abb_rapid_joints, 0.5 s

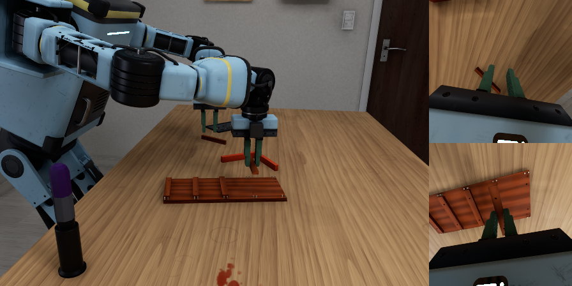R joints 101 32 -86 80 79 -85 -52, 575 -195 83, 0 -1 -100, 98 19 0, 14. L joints 99 35 -92 114 -106 85 1, 419 119 72, 0 -1 -100, -98 -18 0, 27. Torso joints 420. Base. Camera 581 -1079 431, -11 94 -32, 99 12 1
T_ROB_R: MoveAbsJ [101.2,32.0,-85.7,80.3,78.8,-85.2,-52.4], vmax, fine, tool0;
T_ROB_R: g_MoveTo 13.9;
T_ROB_L: MoveAbsJ [99.0,34.8,-91.6,114.2,-106.5,85.5,0.8], vmax, fine, tool0;
T_ROB_L: g_MoveTo 26.9;
Set_torso [420.4];
Set_base [0.0,0.0,0.0];

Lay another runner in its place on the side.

T_ROB_R: MoveAbsJ [98.0,31.1,-86.4,77.7,76.6,-82.0,-53.6], vmax, fine, tool0;
T_ROB_R: g_MoveTo 0.3;
T_ROB_L: MoveAbsJ [96.9,40.0,-89.7,116.8,-107.6,85.9,16.3], vmax, fine, tool0;
T_ROB_L: g_MoveTo 24.0;
